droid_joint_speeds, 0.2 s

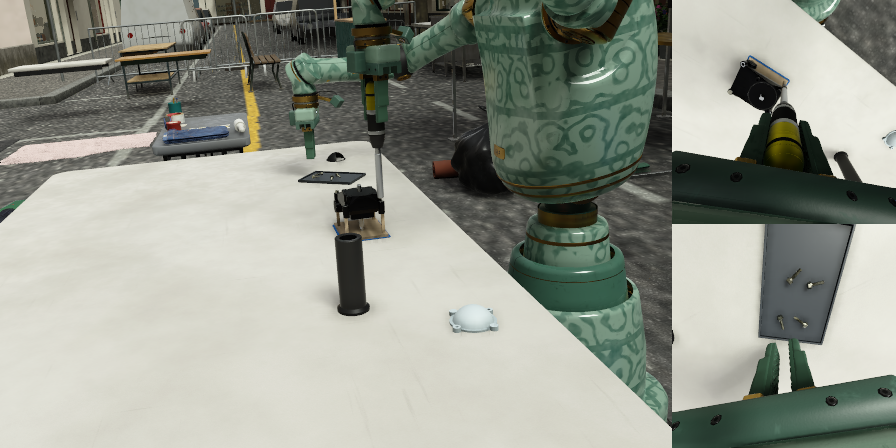R joints 58 53 -49 89 104 -115 78, 520 -378 63, 0 0 -100, 24 97 0, 13. L joints 129 37 -114 115 134 -90 117, 446 154 233, 1 1 -100, -34 94 0, 31. Torso joints 269. Base. Camera 680 1366 428, -11 -95 -31, -99 14 -8

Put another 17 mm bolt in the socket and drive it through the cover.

[0.00, 0.00, 0.00, 0.00, 0.00, 0.00, 0.00, 0.88, -0.01, 0.01, -0.01, 0.01, -0.02, 0.01, 0.00, 0.81, 0.000, 0.000, 0.000, 0.00]
